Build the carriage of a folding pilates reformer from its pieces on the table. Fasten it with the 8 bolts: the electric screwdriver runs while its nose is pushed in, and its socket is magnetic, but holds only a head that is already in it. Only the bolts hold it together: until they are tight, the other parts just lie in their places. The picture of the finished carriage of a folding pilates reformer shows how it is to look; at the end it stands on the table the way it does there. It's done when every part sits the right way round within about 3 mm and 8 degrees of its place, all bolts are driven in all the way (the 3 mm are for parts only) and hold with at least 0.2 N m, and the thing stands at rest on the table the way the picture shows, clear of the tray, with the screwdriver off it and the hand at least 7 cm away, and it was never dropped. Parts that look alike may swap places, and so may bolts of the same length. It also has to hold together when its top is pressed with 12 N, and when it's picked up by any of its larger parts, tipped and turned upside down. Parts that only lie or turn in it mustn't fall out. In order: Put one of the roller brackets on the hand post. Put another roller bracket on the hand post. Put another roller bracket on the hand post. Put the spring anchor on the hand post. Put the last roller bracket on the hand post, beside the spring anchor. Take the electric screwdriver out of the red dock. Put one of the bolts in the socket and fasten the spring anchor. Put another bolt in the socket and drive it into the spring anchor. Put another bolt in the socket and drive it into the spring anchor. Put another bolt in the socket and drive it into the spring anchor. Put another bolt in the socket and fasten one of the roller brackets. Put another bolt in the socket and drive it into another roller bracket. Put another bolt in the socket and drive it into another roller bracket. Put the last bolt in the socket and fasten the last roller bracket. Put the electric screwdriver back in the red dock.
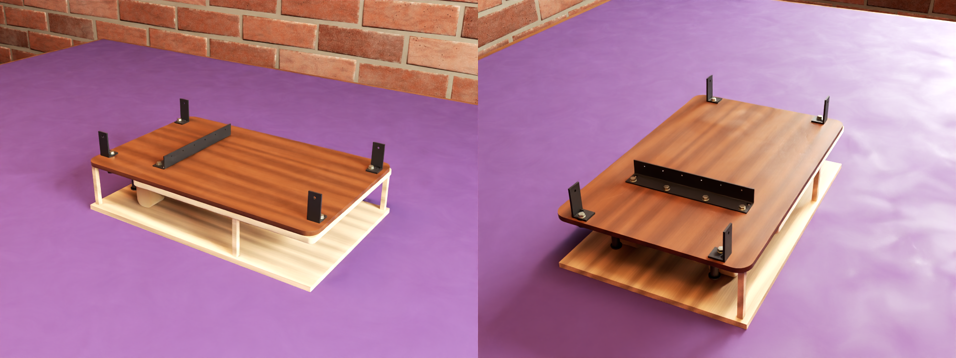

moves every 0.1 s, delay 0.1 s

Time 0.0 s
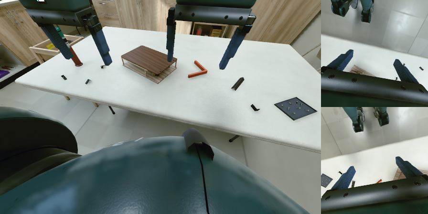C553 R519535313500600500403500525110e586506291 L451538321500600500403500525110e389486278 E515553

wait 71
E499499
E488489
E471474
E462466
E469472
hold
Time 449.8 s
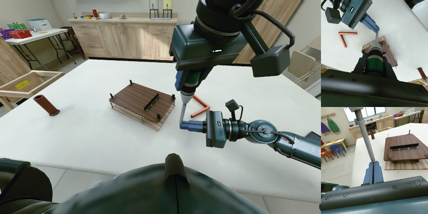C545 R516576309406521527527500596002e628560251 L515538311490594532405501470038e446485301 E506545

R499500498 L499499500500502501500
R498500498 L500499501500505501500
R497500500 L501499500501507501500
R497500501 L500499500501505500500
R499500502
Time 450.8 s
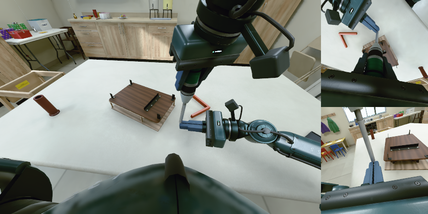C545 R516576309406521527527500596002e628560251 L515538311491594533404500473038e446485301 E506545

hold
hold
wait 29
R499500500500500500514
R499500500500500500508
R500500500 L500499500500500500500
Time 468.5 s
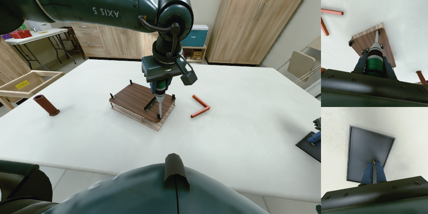C545 R663608309500600500419500559010e633549240 L497556332486594531409500459038e430496309 E506545

L500500500
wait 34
R500503500500500500490
hold
hold
R499503500
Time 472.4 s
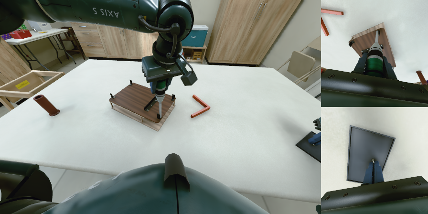C545 R663608309500600501419500559002e633549240 L497556332487594531409500459038e431496309 E506545

hold
R499500500
R499496500
R497488501500501502500 L501501500
R491482501501502504500 L500502500
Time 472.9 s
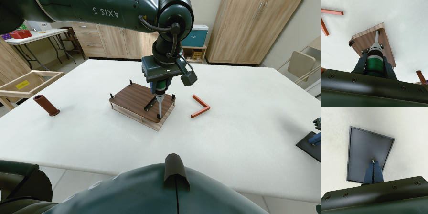C545 R663608309500600500419500559002e633549240 L497556332486594531409500459038e430496309 E506545

R480481501502504508500 L500504500
R468483501502507513500 L500505500
R458488502503510517500 L500505500
R451493502503511520500 L500506500
R447495501503511522500 L500506500
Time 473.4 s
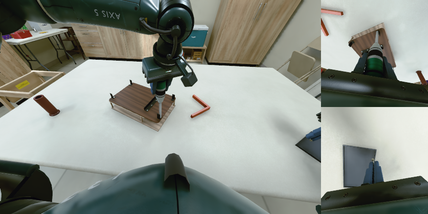C545 R649599309482598505427483567002e634545236 L497557332486594531409500459038e431497309 E506545

R446495500502511522500 L500506500
R446494500500511521500 L500507501
R447493500499511520500 L500508501e500501500
R448493500499511520500 L500509501
R448493500498510520500
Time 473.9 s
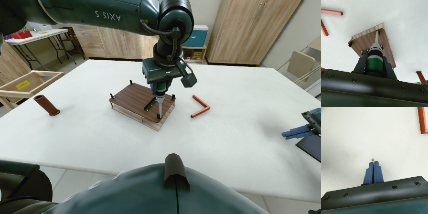C545 R620596309448584514455459579002e634537229 L497557333486594531409500459038e431496309 E506545

R448493501497509519500
R447493502496509518500
R448492501495509517500
R449492500494508516500
R450492500494507515500
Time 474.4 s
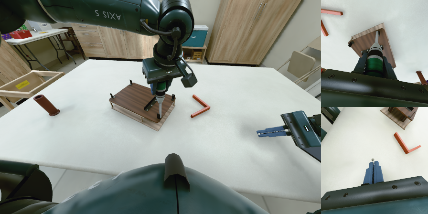C545 R591591309426563521485454587002e634534227 L497557332486594531409500459038e431496309 E506545

R450493501494507515500
R450493502493506514500
R449494502493506513500
R449494502493506512500
R450494502492505512500
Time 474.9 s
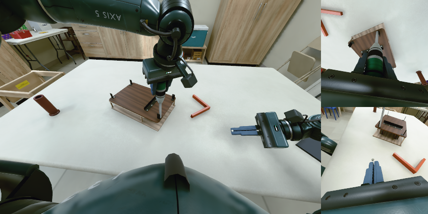C545 R563587310414545524508464593002e634539229 L497558332486594531409500459038e431496309 E506545

R451493501491504511500
R450494500491505510500
R451495500491505509500e495525521
R452495501491504509500
R456495501491503508500
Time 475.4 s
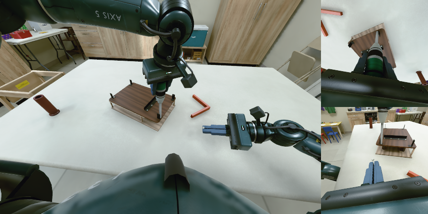C545 R535584310409531526522483596002e632553238 L497558332486594531409500459038e431496309 E506545

R460496501492503506500
R470497501494502504500
R480497500496501503500
R490499500497501501500
hold
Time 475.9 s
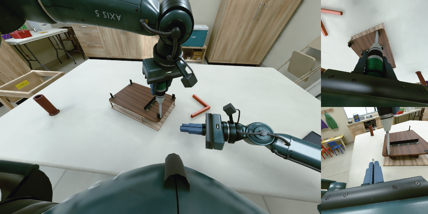C545 R516581310407524527527499596002e628562251 L497558332486594531409500458038e431496309 E506545

R500500501500500500500
hold
hold
hold
hold
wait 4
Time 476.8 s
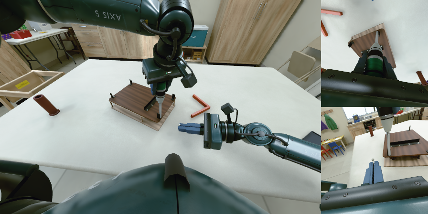C545 R515581310407524527528500596002e628561252 L497558332486594531409500459038e431496309 E506545

hold
L500505501500499499500
L499503501500497499500
L499500500500494500500
L499497500500491500500
L500497500500495500500
L500497500500505500500
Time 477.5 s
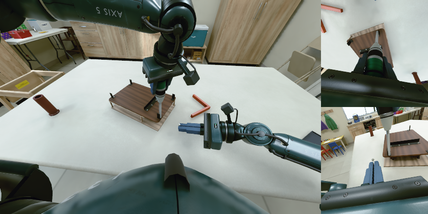C545 R515581310407524527528500596002e628561252 L497557332484594529413500451038e432495308 E506545

L500496500500505500500
L499496499500494500500
L500497499
L501498500500503500500
L501497501501507500500
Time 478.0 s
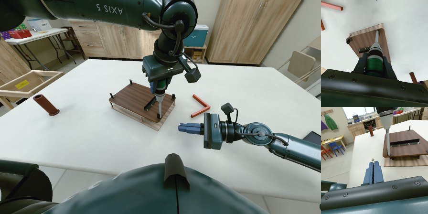C545 R515581310407524527528500596002e628561252 L497556332483594529414500449038e432495308 E506545

L500497501500501500500
L499498502500496500500
L499499505
L499499506
L499499505
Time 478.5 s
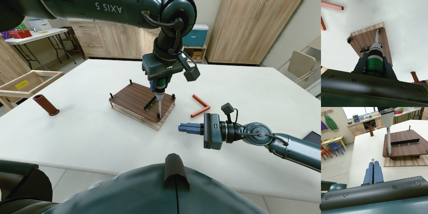C545 R515581310407524527528500596002e628561252 L497555334484594529413500451038e432495308 E506545

L499499503
hold
hold
L500499500
hold
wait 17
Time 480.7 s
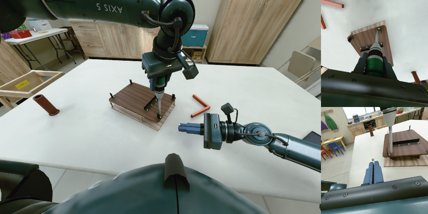C545 R515581310407524527528500596002e628561252 L496555335484594529413500451038e431496308 E506545

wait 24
L500496500
L500492500
L501485499e500492496
L502479497
L506476492500501500500
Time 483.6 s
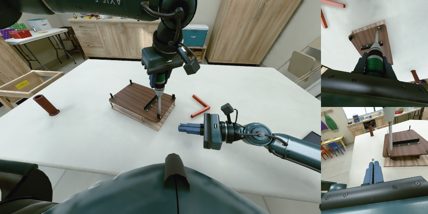C545 R515581310407524527528500596002e628562252 L496551335484594529413500451038e431495308 E506545

L511476486500502500500
L517478478500503500500
L523481471500503500500
L526485467500504500500e522485490
L527488466500504500500
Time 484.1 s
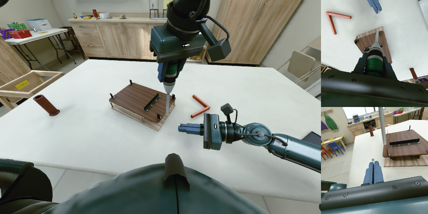C545 R515581310407524527528500596002e628562252 L505539324485594530411500455038e437489304 E506545

L522492471500503500500
L516496478500503500500
L509500488
L504502495
L501502499
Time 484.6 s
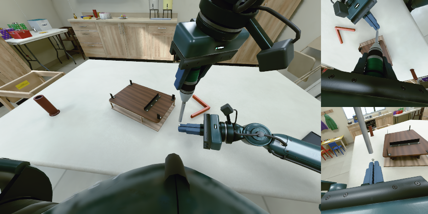C545 R515582310407524527528500596002e628562252 L515537312486594531408500460038e447484300 E506545

hold
hold
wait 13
R500499500
R501497499
R501495499500500499500 L500499500500499500500
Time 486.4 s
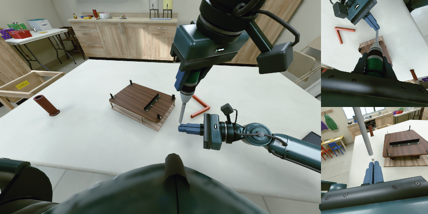C545 R515581310407524527528500596002e628562252 L515538312486594531408500460038e447485300 E506545

R501493499 L500499499500498500500
R500493499
R500494500 L500499500500499500500
R500496500 L500500500500497500500
R501497500 L500500499500495500500
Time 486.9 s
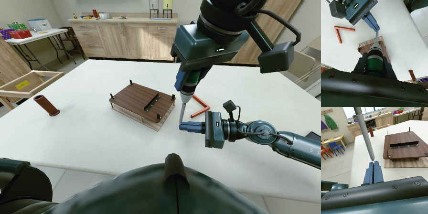C545 R516578309407525527528500596002e628559252 L515538312486594530410500457038e448485300 E506545

L500499499
hold
R499499499 L500499500500502500500
L500499500500506500500
R499499500 L501499500501507500500
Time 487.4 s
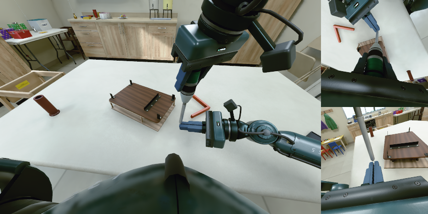C545 R516578309407525527528500596002e629559252 L515538311485594530410500456038e448484300 E506545

R498500501 L500499500501505500500
R499500501 L500499500500501499500
R501500501 L500499500500496499500
R502500501 L501499500500494499500
R502500500 L500499500500494500500
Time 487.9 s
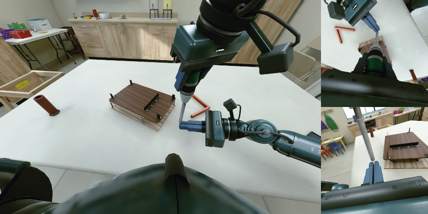C545 R516577310407525527527500596002e628559252 L515538312486594531409500458038e447485301 E506545

R501500499 L500499500500495500500
R500500498 L500499500500499500500
R499500498 L500499500500503500500
R498499499 L500499500501506500500
R497499500 L500499500501506500500
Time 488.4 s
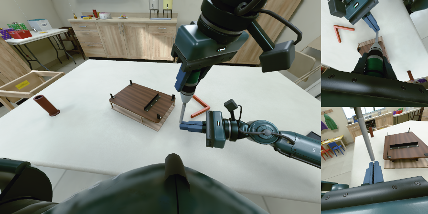C545 R516577309407525527528500596002e629559252 L515538311486594530410500456038e448485301 E506545

R498500501 L500499500501505500500
R500500502 L500499500501501499500
R501500502 L500499500500497499500
R501499501 L500499500500496500500
R501499500
